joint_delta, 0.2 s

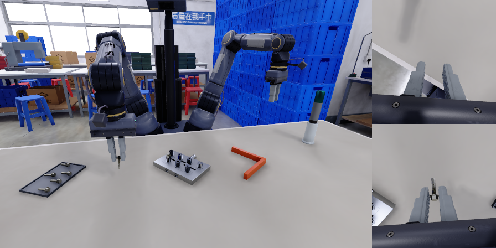R joints -14 32 -16 73 -12 77 8, 534 -242 84, -2 0 -100, -8 -100 0, 14. L joints -24 -6 -37 93 -23 87 17, 332 401 173, 1 0 -100, 50 -86 1, 25. Torso joints 310. Base. Camera 1046 -164 369, -91 22 -36, 23 97 0

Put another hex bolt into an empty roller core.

R466567493414559606664486 L500500500500501500500500 B500500500
